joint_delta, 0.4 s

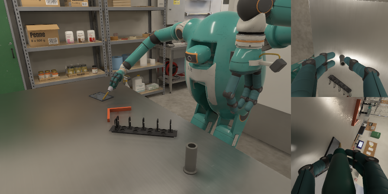R joints -8 82 -25 72 10 51 33, 374 -547 819, 74 54 -40, 10 50 86, 26, tips 0 -23 145, 12 21 146, -12 21 146. L joints 69 93 -47 99 -80 97 26, 425 433 1041, 0 0 -100, 100 0 0, 22, tips 0 20 145, 12 -19 147, -12 -18 146. Torso joints 475. Base. Camera 883 732 1259, -48 -80 -36, -85 52 -2

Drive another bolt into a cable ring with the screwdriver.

R488498527495480512420485t500528487i500479492m500480493 L499501500500500499500501t500499500i500500500m500500500 B500500500
